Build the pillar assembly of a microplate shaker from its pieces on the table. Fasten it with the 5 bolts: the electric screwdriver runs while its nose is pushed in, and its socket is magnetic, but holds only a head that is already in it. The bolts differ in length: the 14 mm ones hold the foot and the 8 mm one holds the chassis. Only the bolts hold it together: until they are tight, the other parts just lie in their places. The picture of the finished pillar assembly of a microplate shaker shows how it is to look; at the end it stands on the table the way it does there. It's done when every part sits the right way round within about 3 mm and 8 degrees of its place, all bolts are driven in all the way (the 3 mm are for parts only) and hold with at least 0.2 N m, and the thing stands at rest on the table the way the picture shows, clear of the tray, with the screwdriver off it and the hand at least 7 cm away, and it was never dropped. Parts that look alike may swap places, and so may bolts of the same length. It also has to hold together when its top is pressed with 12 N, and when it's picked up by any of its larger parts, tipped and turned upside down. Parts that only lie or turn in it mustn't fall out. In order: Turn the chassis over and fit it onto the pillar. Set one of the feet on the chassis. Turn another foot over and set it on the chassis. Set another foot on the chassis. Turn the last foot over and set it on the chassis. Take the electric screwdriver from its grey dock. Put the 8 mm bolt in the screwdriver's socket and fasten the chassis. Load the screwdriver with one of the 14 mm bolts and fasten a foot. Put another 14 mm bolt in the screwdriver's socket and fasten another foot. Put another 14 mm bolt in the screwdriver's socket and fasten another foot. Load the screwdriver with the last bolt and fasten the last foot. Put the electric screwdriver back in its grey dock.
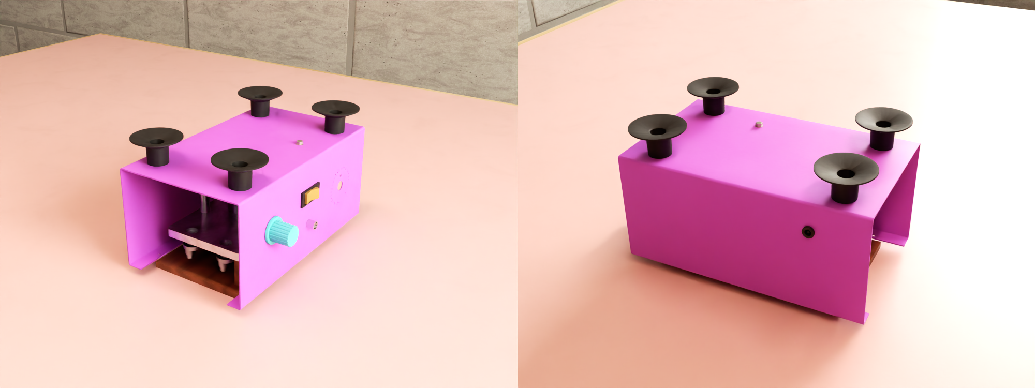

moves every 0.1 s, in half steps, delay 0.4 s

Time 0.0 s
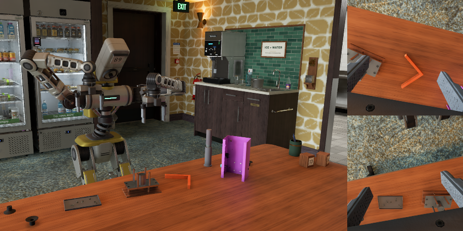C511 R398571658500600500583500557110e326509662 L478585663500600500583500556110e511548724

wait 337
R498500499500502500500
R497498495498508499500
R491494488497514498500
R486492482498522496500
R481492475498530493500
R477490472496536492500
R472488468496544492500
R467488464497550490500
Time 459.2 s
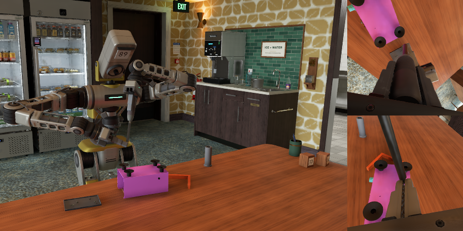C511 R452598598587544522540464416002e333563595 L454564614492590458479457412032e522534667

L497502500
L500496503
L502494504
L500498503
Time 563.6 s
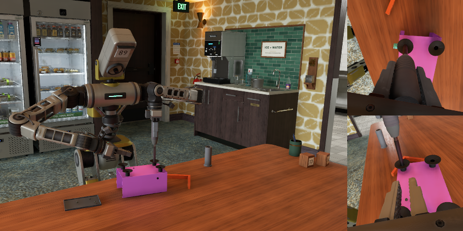C511 R454612610584536540544496410014e337575595 L481594626499600500519500402032e532553676

hold
L500506500
hold
hold
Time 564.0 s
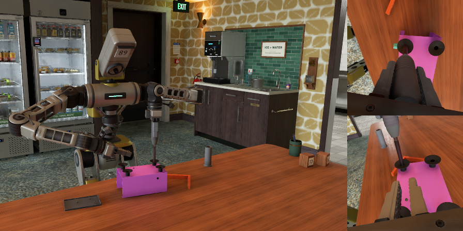C511 R454612610584536540544496410014e337575595 L481594626499600500519500402032e532553676

L500508500
hold
hold
hold
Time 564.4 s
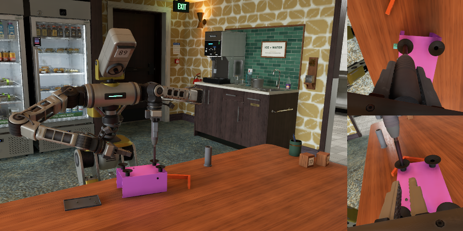C511 R454612610584536540544496410014e337575595 L481595626499600500519500402032e532553676

hold
hold
L500508500
hold
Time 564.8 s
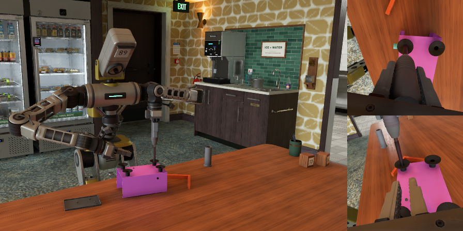C511 R454612610584536540544496410014e337575595 L481595626499600500519500402032e532553676

hold
hold
hold
hold
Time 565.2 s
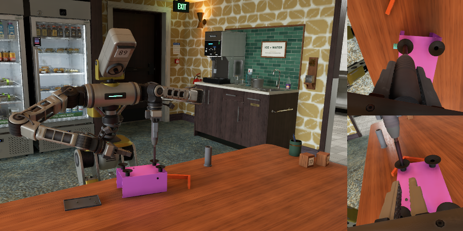C511 R454612610584536540544496410014e337575595 L481595626499600500519500402032e532553676

Le497534495
hold
hold
L500506500
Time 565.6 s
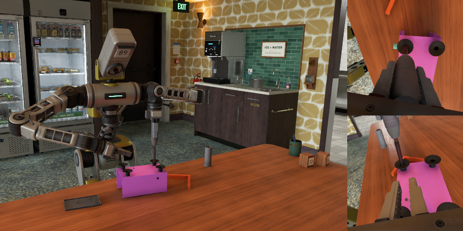C511 R454612610584536540544496410014e337575595 L481595626499600500519500402032e532553676

hold
hold
hold
L500508500
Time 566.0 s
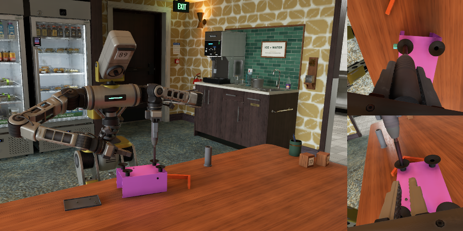C511 R454612610584536540544496410014e337576595 L481595626499600500519500402032e532557675

hold
hold
hold
hold
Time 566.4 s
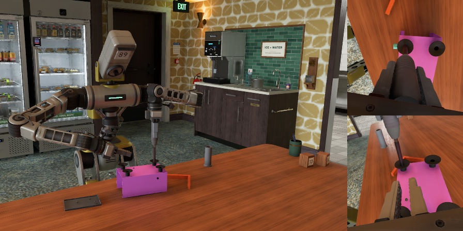C511 R454612610584536540544496410014e337576595 L481595626499600500519500402032e532557676

hold
hold
hold
hold
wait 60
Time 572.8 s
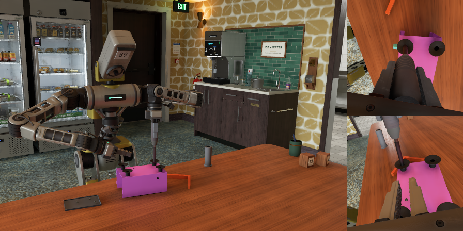C511 R454612610584536540544496410014e337576595 L481595626499600500519500402032e532557676

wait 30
R497504498500502503500 L500504500
R488510493501508508500 L498498499
R480516487503514515505 L498490499e500486500
R473520479504518521500e483464499 L498482499
R467524474505522526497 L500474500e500472503
R461524475506524528500e480464502 L500472500
R461520475505524526500 L500470500e500462503
